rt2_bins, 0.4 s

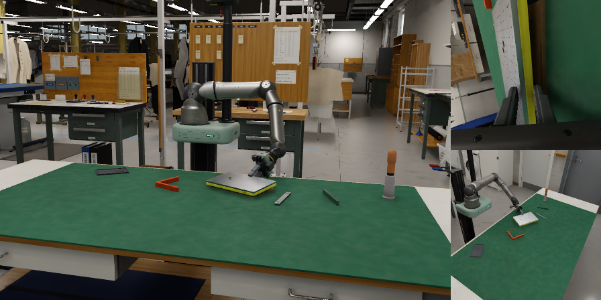R 424 388 34, 82 -40 -42, -37 18 -91, 21. Base. Camera 2292 728 532, -95 -24 -20, -24 97 1

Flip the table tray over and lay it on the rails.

0 126 130 128 129 128 126 222 128 128 128
